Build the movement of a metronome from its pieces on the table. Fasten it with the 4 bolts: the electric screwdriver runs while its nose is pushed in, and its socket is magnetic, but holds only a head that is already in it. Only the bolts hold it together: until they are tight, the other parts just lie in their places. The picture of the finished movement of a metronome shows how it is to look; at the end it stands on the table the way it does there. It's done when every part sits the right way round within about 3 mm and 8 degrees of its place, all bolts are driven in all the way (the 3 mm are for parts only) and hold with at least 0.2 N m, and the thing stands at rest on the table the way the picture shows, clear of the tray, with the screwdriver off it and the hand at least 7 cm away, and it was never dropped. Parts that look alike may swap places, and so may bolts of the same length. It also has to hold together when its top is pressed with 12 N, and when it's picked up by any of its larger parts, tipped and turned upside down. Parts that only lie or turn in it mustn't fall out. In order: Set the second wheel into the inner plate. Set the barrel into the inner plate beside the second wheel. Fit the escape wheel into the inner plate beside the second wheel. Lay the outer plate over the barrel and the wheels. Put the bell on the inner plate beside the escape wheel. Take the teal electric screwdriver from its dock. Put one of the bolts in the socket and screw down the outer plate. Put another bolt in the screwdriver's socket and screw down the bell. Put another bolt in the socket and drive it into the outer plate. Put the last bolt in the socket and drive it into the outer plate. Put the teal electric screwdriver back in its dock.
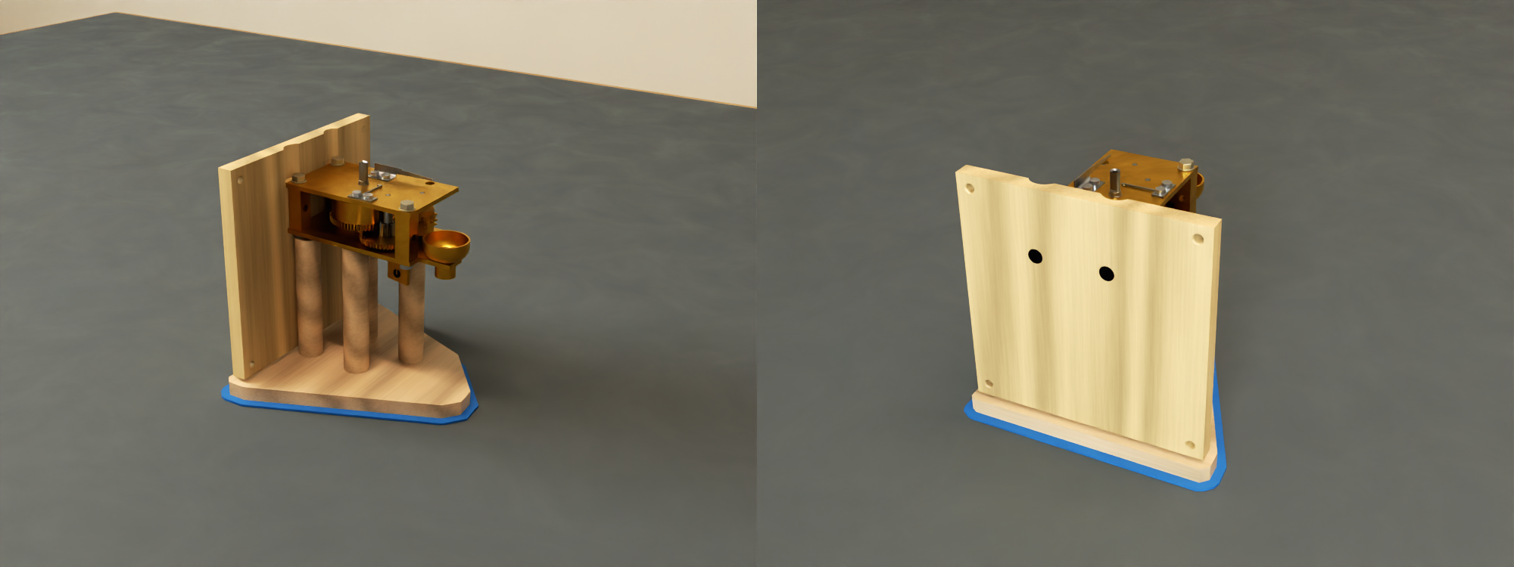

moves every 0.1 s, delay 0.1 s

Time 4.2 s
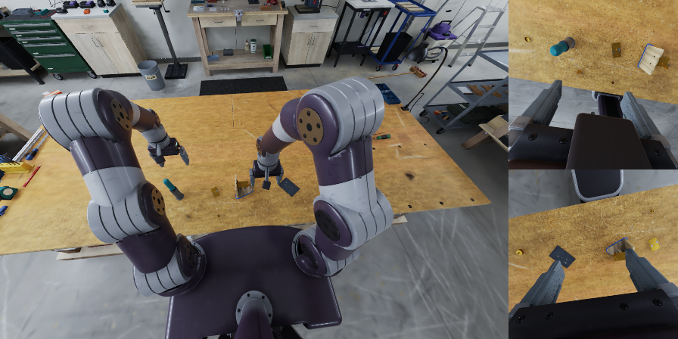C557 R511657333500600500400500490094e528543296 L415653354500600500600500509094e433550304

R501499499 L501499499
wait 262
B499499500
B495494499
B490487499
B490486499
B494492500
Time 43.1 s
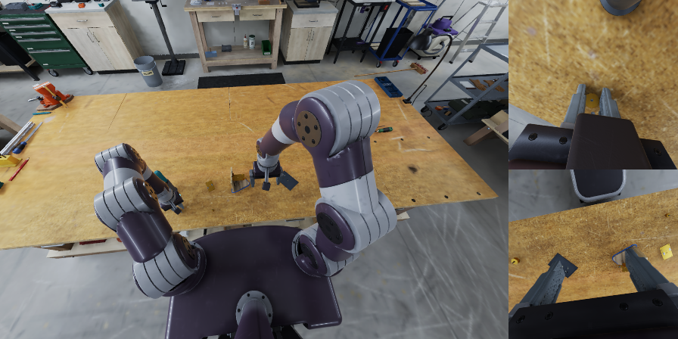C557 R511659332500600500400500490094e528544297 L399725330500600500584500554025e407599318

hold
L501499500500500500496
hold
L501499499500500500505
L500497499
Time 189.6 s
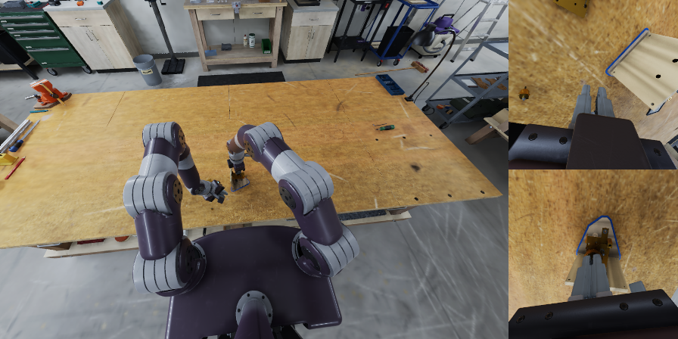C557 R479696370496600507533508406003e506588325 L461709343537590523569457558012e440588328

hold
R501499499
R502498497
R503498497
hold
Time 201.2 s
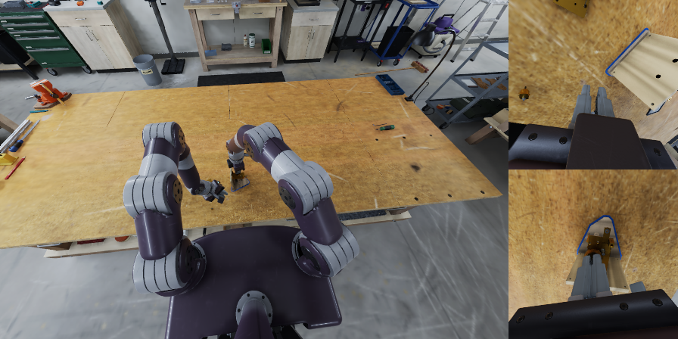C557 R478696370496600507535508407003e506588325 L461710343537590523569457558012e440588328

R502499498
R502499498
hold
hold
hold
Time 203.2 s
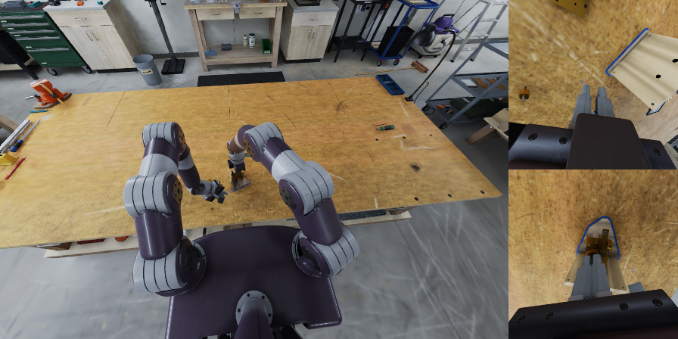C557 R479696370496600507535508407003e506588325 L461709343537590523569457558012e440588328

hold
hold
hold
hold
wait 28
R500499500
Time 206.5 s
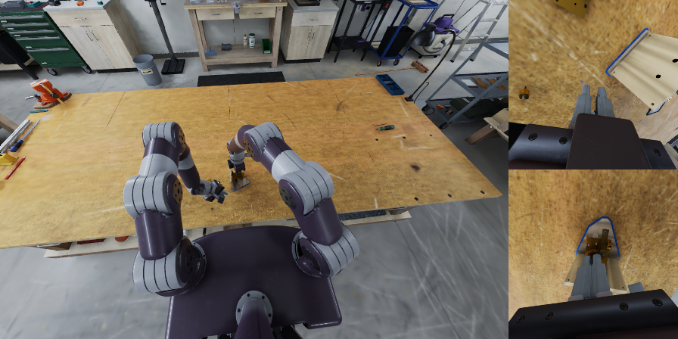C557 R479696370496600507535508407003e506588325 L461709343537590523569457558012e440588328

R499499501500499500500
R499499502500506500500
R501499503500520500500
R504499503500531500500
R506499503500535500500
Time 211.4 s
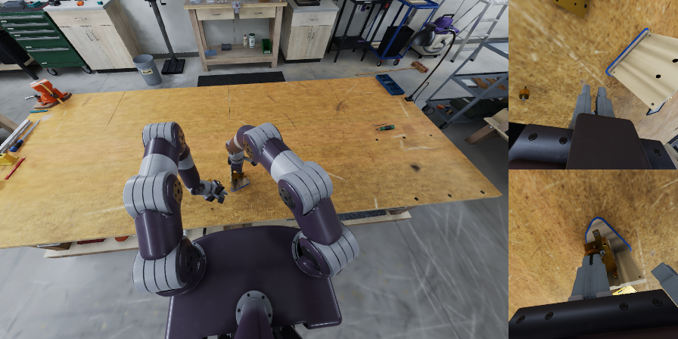C557 R481697371500600509485509401003e506589325 L461709343537590523569457558012e440588328

hold
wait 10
R500498500
R499498501
hold
R500499499
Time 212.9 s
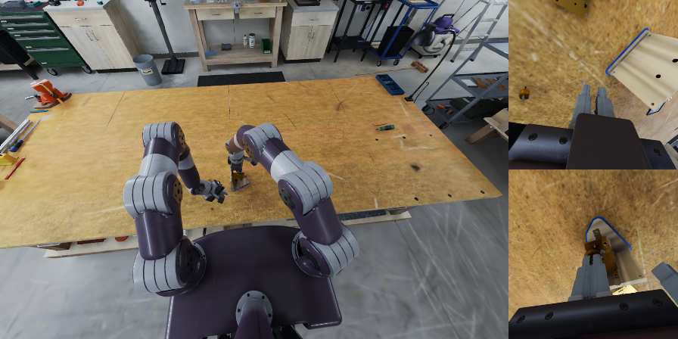C557 R480696371501600509485509401003e506589325 L461709343537590523569457558012e440588328

R501499498
R502499498
hold
hold
R501499498
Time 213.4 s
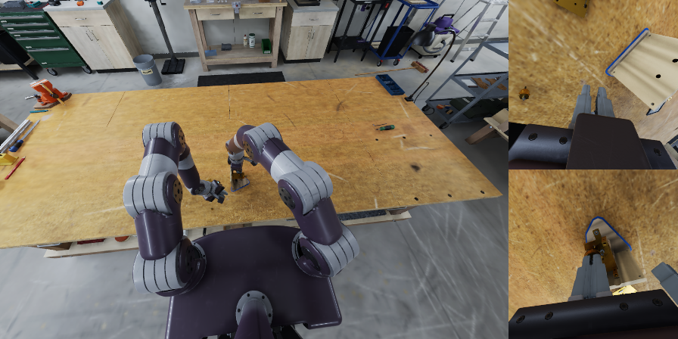C557 R480696371500600509485509401003e506589325 L461709343537590523569457558012e440588328

hold
hold
R501499499
hold
hold
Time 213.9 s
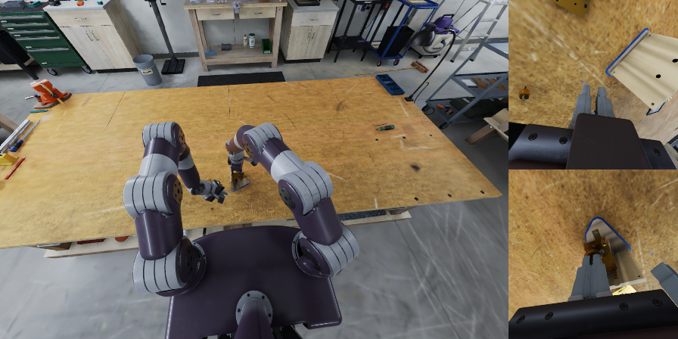C557 R481696371500600509485509401003e506588325 L461709343537590523569457558012e440588328

hold
hold
hold
hold
hold
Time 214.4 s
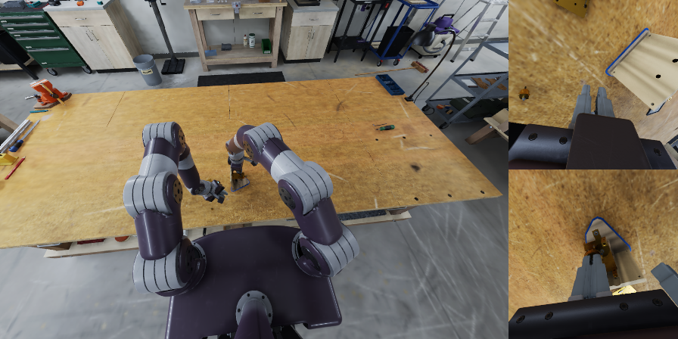C557 R481696371500600509485509401003e506588325 L461709343537590523569457558012e440588328

hold
hold
hold
hold
hold
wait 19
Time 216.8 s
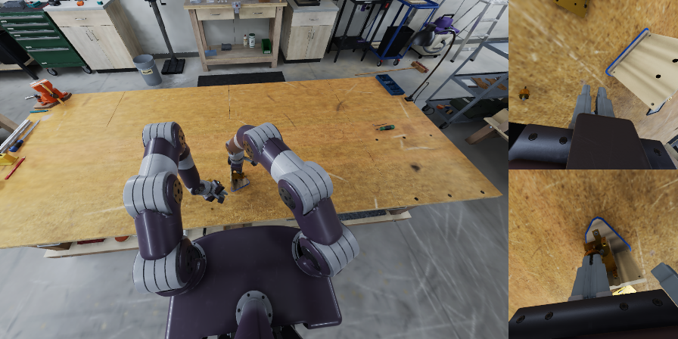C557 R481696371500600509485509401003e506588325 L461709343537590523569457558012e440588328

hold
hold
hold
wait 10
R500498500
R500498501
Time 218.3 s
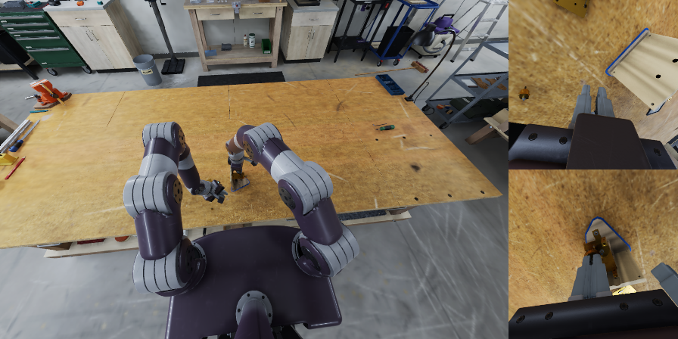C557 R481696371500600509485509401003e506588325 L461709343537590523569457558012e440588328

R499498501500494500500
R497499500500481500500
R496499498500469500500
R496499496500465500500
R496498495501464501500
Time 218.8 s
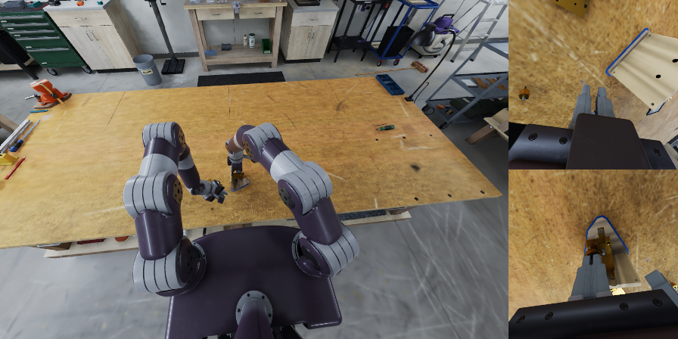C557 R479696371499600508509508401003e506589325 L461710343537590523569457558012e440588328

R496499495500464501500
R497499494500464500500
R498500494500464500500
R499499494500469500500
R500499496500482500500
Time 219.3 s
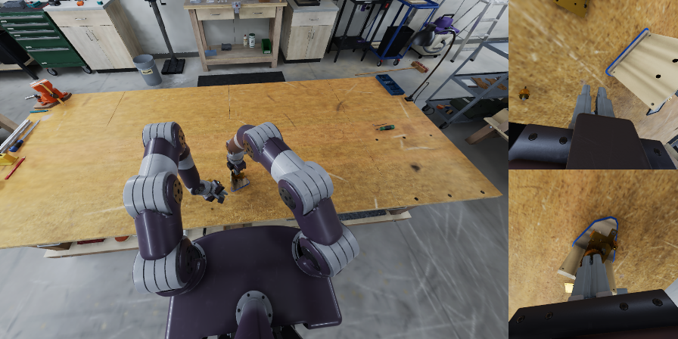C557 R477696369494600506567508426003e506588325 L461709343537590523569457558012e440588328

hold
R502500499
hold
R503500499
hold
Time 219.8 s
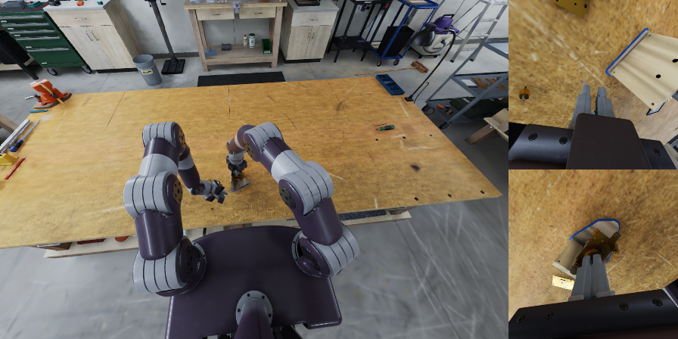C557 R477696368493600505578508438003e506588325 L461709343537590523569457558012e440588328

hold
hold
hold
hold
hold
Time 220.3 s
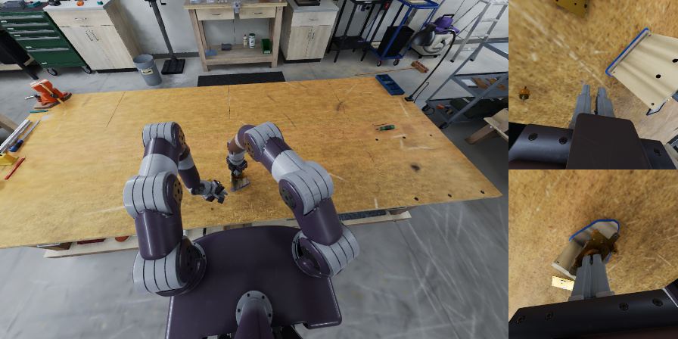C557 R478697368493600505578508438003e506588325 L461709343537590523569457558012e440588328

hold
hold
hold
hold
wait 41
R501498498
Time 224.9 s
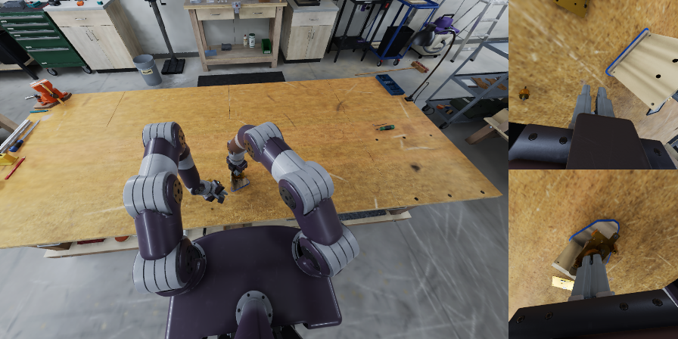C557 R478697368493600505578508438003e506588325 L461709343537590523569457558012e440588328

R502498498500500498500
hold
hold
hold
hold
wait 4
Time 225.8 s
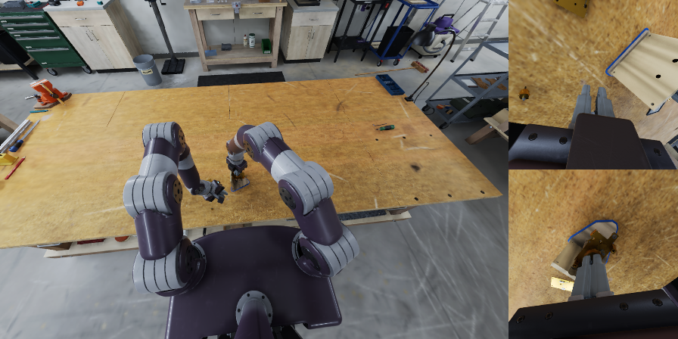C557 R478696368495600505578507438003e506588325 L461709343537590523569457558012e440588328

hold
hold
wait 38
R499499500
hold
R498495500
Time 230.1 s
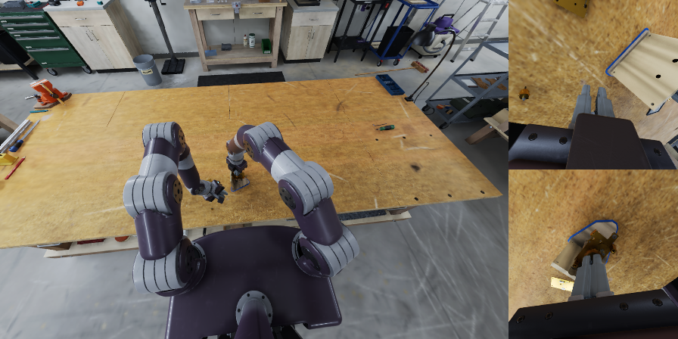C557 R478696368495600505578507438003e506588325 L461709343537590523569457558012e440588328

R499491500
R499487501
R499486501
R500484500
R501485499
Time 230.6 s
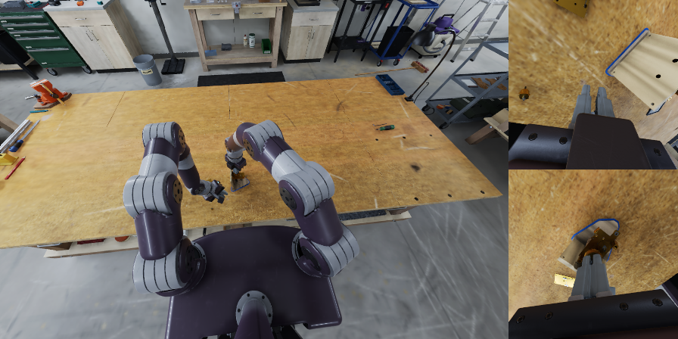C557 R477692369495600505578507438003e506585324 L461709343537590523569457558012e440588328

R502490500
hold
hold
hold
hold
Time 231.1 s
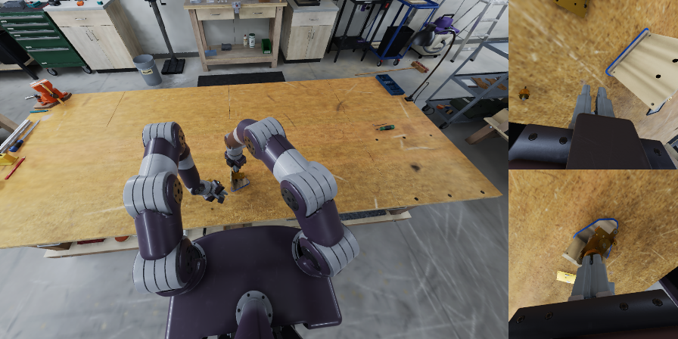C557 R477688369495600505578507438003e507583324 L461710343537590523569457558012e440588328

hold
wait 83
R501497499 L500497499
R503495499 L500494499501500501500
R510494499500500499500 L500487500502500503500
R519493500 L501480502504501507500
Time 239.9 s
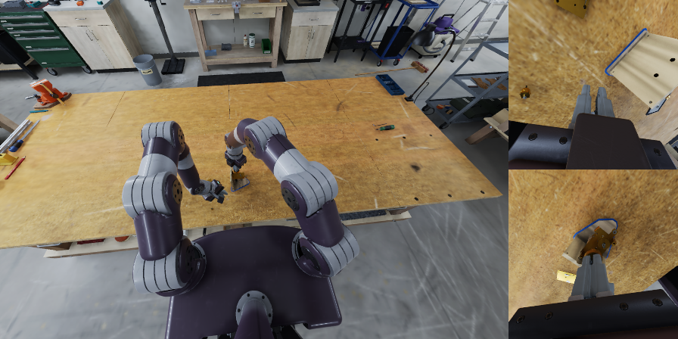C557 R478687369495600505578507438003e507582323 L461708343536590523570457557012e440587328

R532493501500500499500 L502473506507502513500
R542494501500501498500 L503469510508504518500
R549496502 L504466511504506521500
R551498503500502498500 L505465510498507520500
R539499503 L507473507495506514500
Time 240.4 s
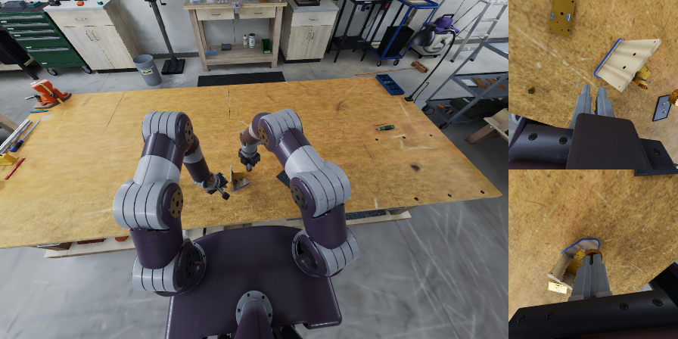C557 R496685370497600505578505437003e515577324 L461693348513594530583473549012e451572320

R523499502500501498500 L506484504494504507500
R513499501 L503490504494503503500
R511499501 L501491504494502502500
R511499500500501499500 L500494501494502503500e504492515
R511499500 L499496500495502504500
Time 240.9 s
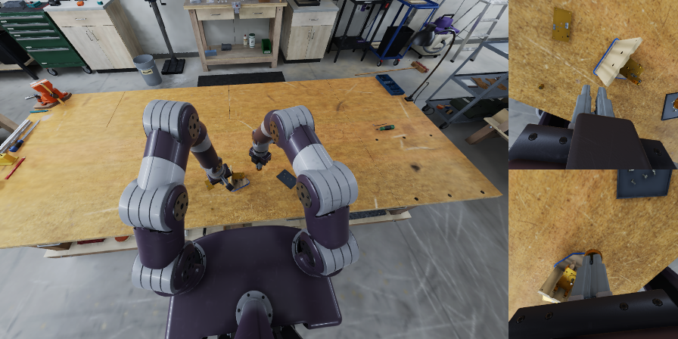C557 R507685371499600504577503436003e522575325 L463686350504598520588487545012e458564316

R512499500 L502494501495503502500e502497503
R512501499 L505494499494503500500
R511498500500501499500 L506492500494503500500
R520499500 L507492504489505502500
R535500502499502499500 L512491511480508504500
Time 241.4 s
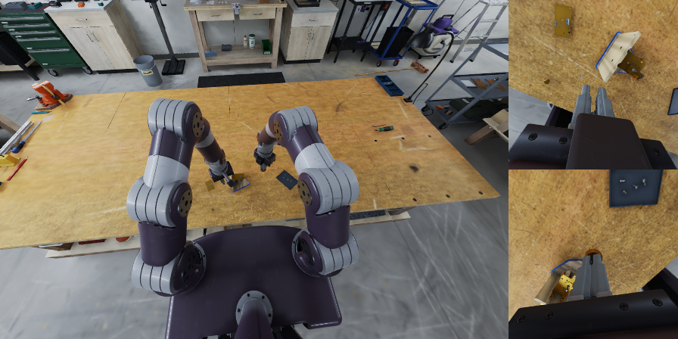C557 R513688371500600504576502435003e525576327 L465686351502600509591495542012e459564318

R544501503499503499500 L518493517475511504500
R543500504499503498500 L521499521476513504500
R534499503 L521507523485513502500
R522498502500501499500 L520515524498512499500
R512498500500501499500 L518522523510510496500
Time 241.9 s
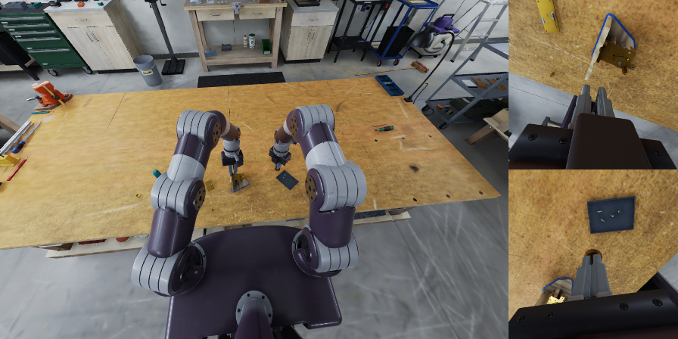C557 R532688372502600502573500432003e535576328 L474686360494597476597512521012e465578326

L515526520517509495500
L511527516517507495500
L507523512513505496500
L504517507508502497500
L501510503505501499500
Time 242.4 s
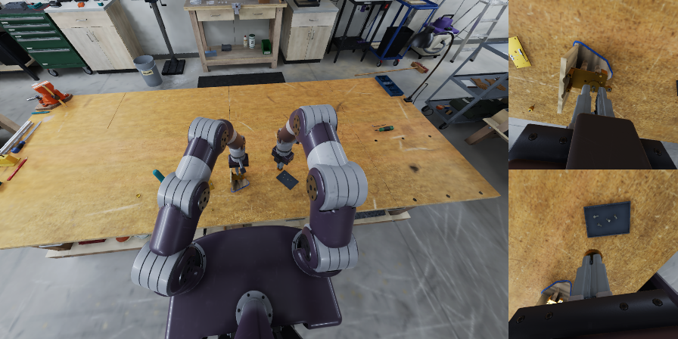C557 R534688373503600502573500432003e537576328 L481698369499600497600501510012e469586329

L500506500
hold
hold
L499499499
hold
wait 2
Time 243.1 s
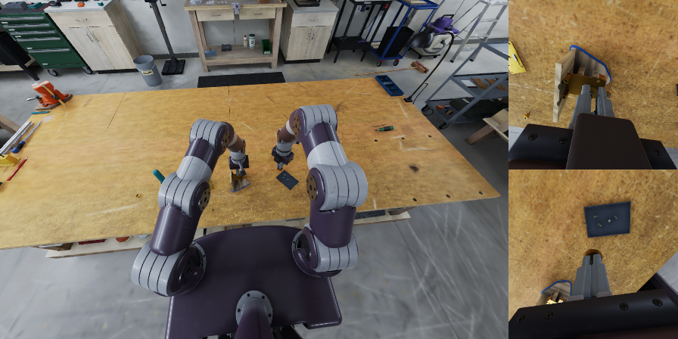C557 R534688373503600502573500432003e537576328 L481700370499600500600501509012e470587329

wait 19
L499501499
L499504498500499499500
L499506498
L499506499
L499505500
L500504500
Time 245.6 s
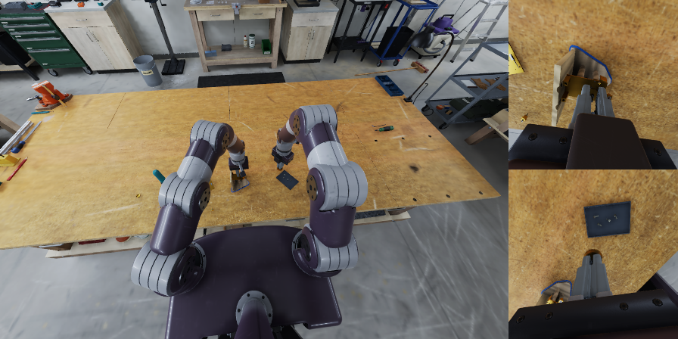C557 R534688373503600502573500432003e537576328 L481703370500600500600500510012e469589330

L500503499
L500502499
hold
hold
L500499499500500500497
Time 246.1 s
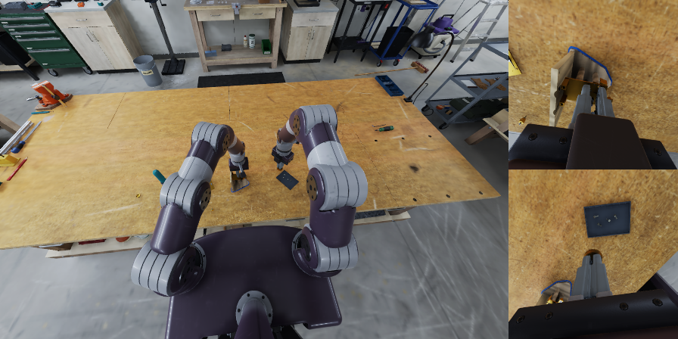C557 R534688373503600502573500432003e537576328 L481705370500600500599500510012e470591330

hold
L500499499500500500497
L499499499500500500497
hold
hold
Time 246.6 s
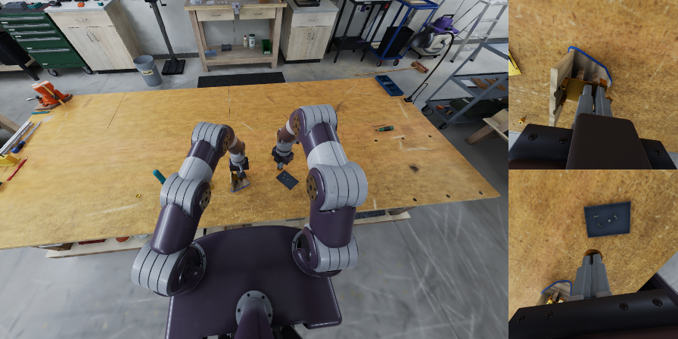C557 R534688373503600502573500432003e537576328 L481705370500600500599500510006e470591330

hold
hold
L500499499500500500504
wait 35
L500499499501495500500
L499499499501486500500
L498499498500479500500
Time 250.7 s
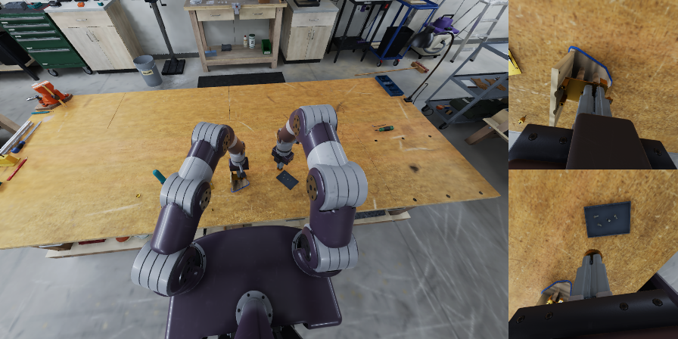C557 R534688373503600502573500432003e537576328 L481705370500600500599500513006e470591330

L498498498500476500500
L498499498500476500500
L499499498500475500500
L499500497500475499500
L499500497500476499500
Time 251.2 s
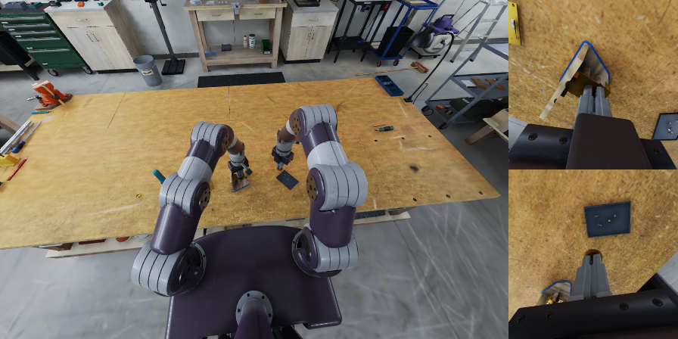C557 R534688373503600502573500432003e537576328 L480705370499600500586501552006e469590330

L499500497500476500500
L499499498500475500500
L499499497500475500500
L499499497500476499500
L499499497500475500500
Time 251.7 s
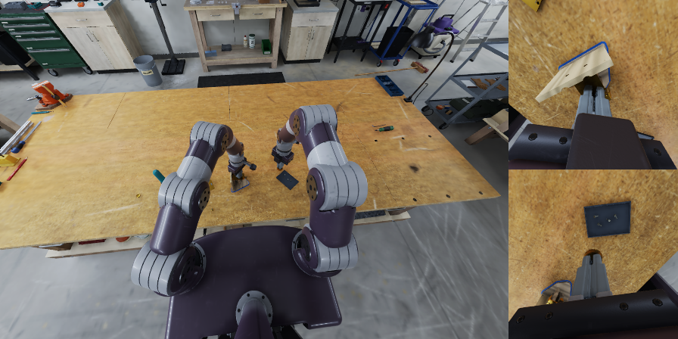C557 R534688373503600502573500432003e537576328 L479705369499600500555501583006e469590330

L500499497500475500500
L500499497501476500500
L501499497501476499500
L501499497500476499500
L501500498500475500500
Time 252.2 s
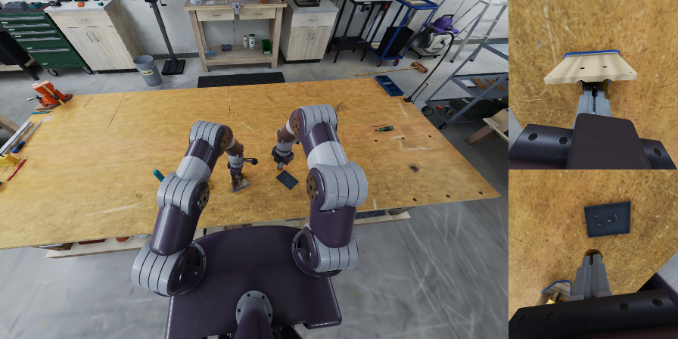C557 R534688373503600502573500432003e537576328 L479705368499600500514500599006e469589330

L500500498500475500500
L501500498500476500500
R500499499 L501500498500481500500
L501500499500489500500
hold
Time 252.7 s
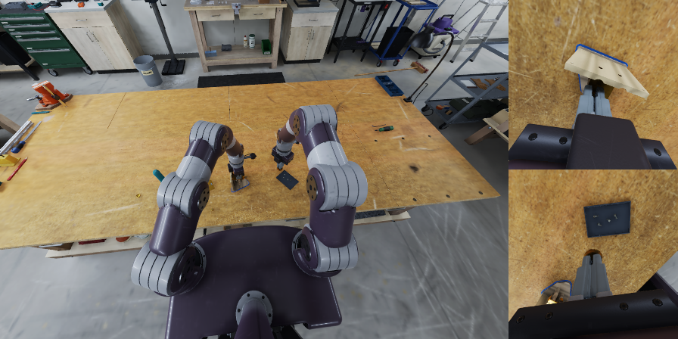C557 R534688373503600502573500432003e537576329 L479705367499600499473500596006e469589330

L500500500
hold
hold
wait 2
L500500500501501500514
L500500500501501500505
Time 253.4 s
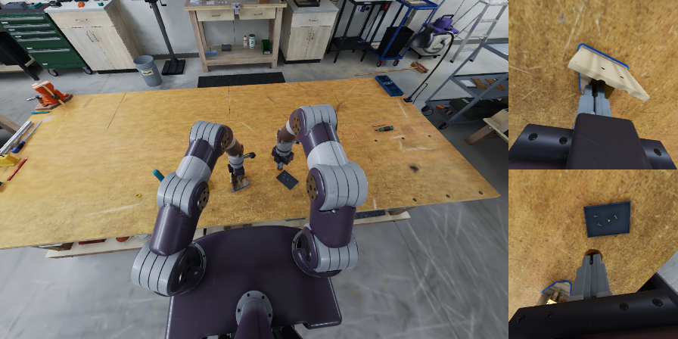C557 R534688373503600502573500432003e537576329 L479705367499600499469501595006e469589330

L500499499500501500495
L500498499500500500500
L500496499500500500497
L500494499
L499492499
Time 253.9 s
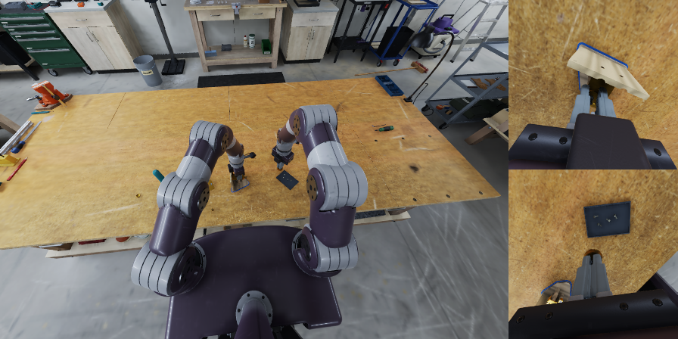C557 R534688373503600502573500432003e537576328 L479704367499600500469500595011e469589329

L499494499
hold
hold
hold
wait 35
L500499499501503500500
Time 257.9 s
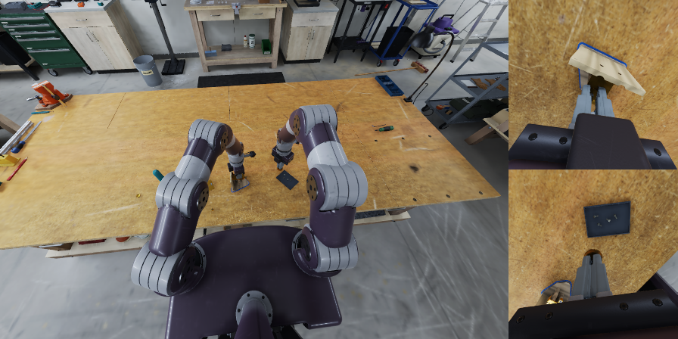C557 R534688373503600502573500432003e537576328 L479702367499600499470500595011e469587329

L499499500501514499500
L499499500500524499500
L499499501500528500500
L499500501500528500500
L500500501500529500500
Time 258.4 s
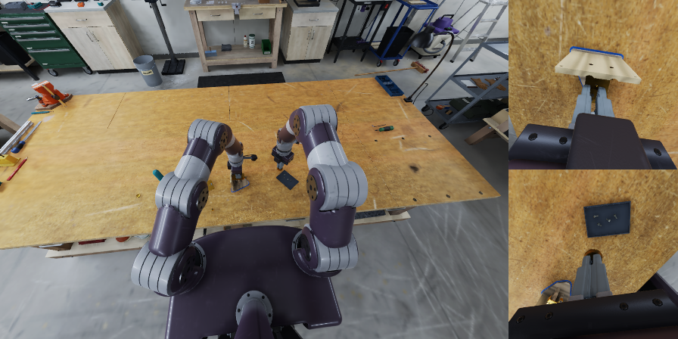C557 R534688373503600502573500432003e537576328 L479702367500600500503500600011e468587329

L500499501500529500500
L500499501500529500500
L500499501500528500500
L501499501500529500500
L501499501500525500500
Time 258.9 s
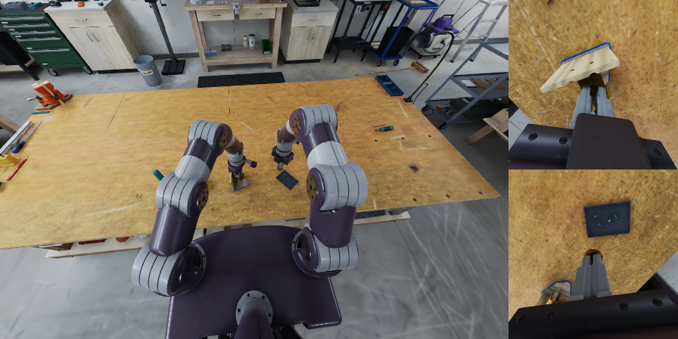C557 R534688373503600502573500432003e537576328 L479702368500600500552500585011e468588329

L500500500500515500500
L500501499
L500502499
L500502499
L500502499
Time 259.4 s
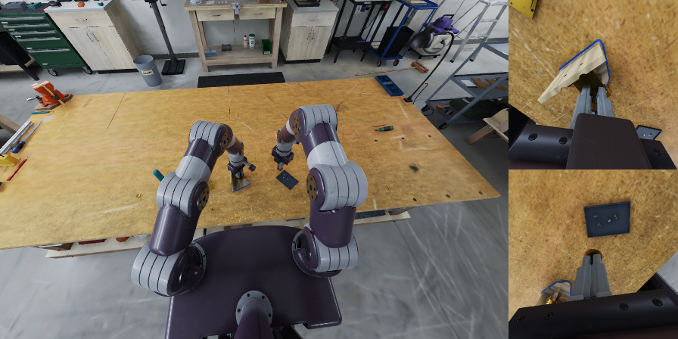C557 R534688373503600502573500432003e537576328 L479703369500600500567500574011e469589329

L500502499
L500502499
hold
L499501499
L499500499500500500497
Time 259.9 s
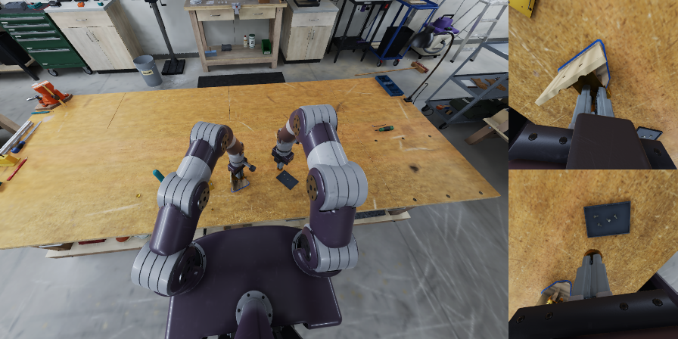C557 R534688373503600502573500432003e537576328 L480705369500600500567500574011e469590330

L499499499500500500497
L500499499500500500497
hold
hold
hold
L500499499501500500504
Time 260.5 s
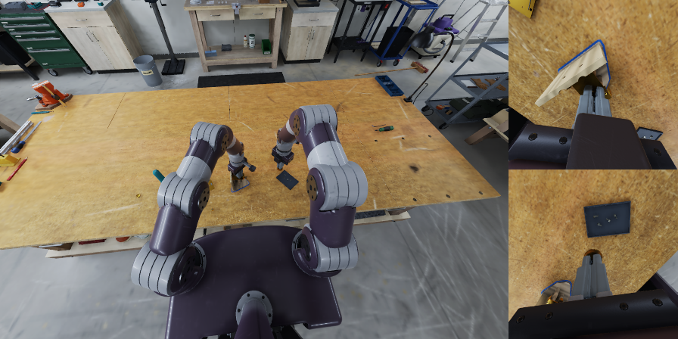C557 R534688373503600502573500432003e537576328 L479705369500600500567500574006e469590330

hold
hold
hold
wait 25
L500499499500493500500
L499499498500483500500
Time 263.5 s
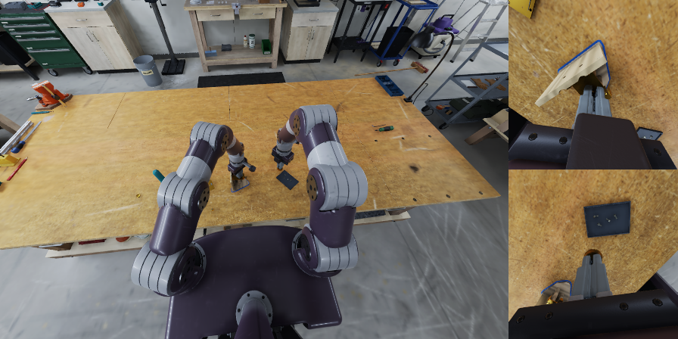C557 R534688373503600502573500432003e537576328 L479705369500600500567500575006e469590330

L499499497500477500500
L499499497500475499500
L499499497500475499500
L500499497500475500500
L500499497500475500500
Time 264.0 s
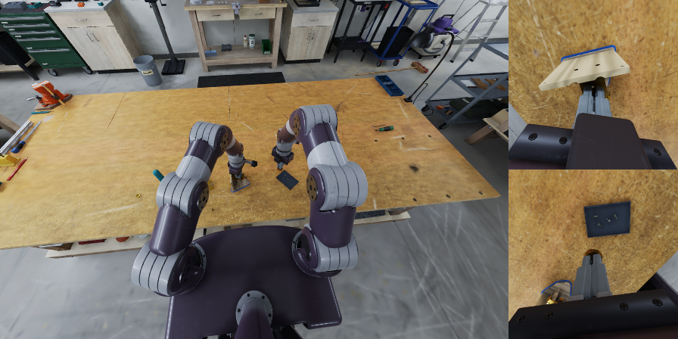C557 R534688373503600502573500432003e537576328 L479705368500600500530500595006e469590330

L500499496500476500500
L500499496500475500500
L500499497500475500500
L500499497500476500500
L501499497500476500500
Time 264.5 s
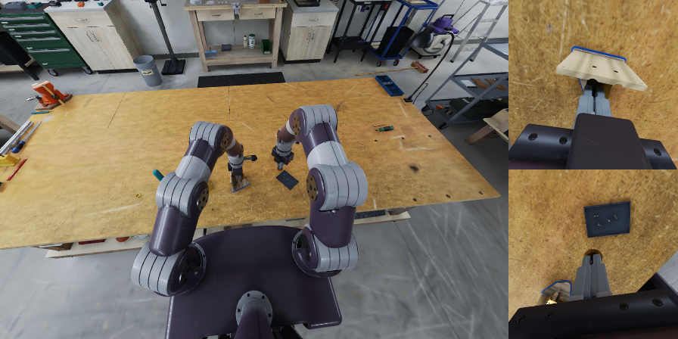C557 R534688373503600502573500432003e537576328 L479705367499600500486500599006e469589329

L501499497500475500500
L501499497500475499500
L501499498500482499500
hold
hold
